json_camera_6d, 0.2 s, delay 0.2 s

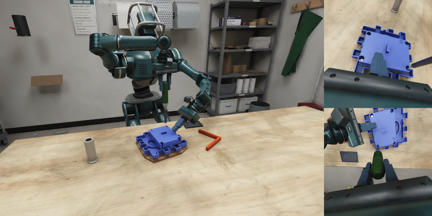R 14 -98 805, 2 94 35, -89 18 -42, 30. L 63 101 790, -69 72 -11, -45 -30 84, 0. Base. Camera 466, -2 -94 -35
{"right": {"position": [0.014, -0.098, 0.805], "rotation": [0.461, 0.301, -0.835, -0.887, 0.182, -0.424], "gripper": 0.030}, "left": {"position": [0.063, 0.101, 0.790], "rotation": [-0.569, -0.628, -0.530, -0.449, -0.303, 0.841], "gripper": 0.000}, "base": [0.000, 0.000, 0.000]}

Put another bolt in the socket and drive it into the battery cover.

{"right": {"position": [0.016, -0.091, 0.808], "rotation": [0.460, 0.301, -0.835, -0.887, 0.181, -0.424], "gripper": 0.000}, "left": {"position": [0.063, 0.101, 0.790], "rotation": [-0.569, -0.629, -0.530, -0.449, -0.303, 0.841], "gripper": 0.000}, "base": [0.000, 0.000, 0.000]}
